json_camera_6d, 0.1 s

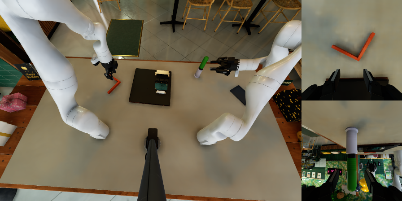R 443 -250 864, -90 -10 43, -30 85 -43, 60. L -259 -179 833, 0 44 90, 14 -89 44, 55. Camera 805, 0 -45 -89
{"right": {"position": [0.443, -0.250, 0.864], "rotation": [0.319, 0.514, 0.796, -0.303, 0.851, -0.428], "gripper": 0.060}, "left": {"position": [-0.259, -0.179, 0.833], "rotation": [-0.991, -0.120, 0.064, 0.137, -0.889, 0.438], "gripper": 0.055}}

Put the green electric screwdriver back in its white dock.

{"right": {"position": [0.455, -0.248, 0.859], "rotation": [0.318, 0.513, 0.797, -0.301, 0.852, -0.428], "gripper": 0.060}, "left": {"position": [-0.258, -0.179, 0.833], "rotation": [-0.991, -0.120, 0.065, 0.137, -0.888, 0.438], "gripper": 0.055}}
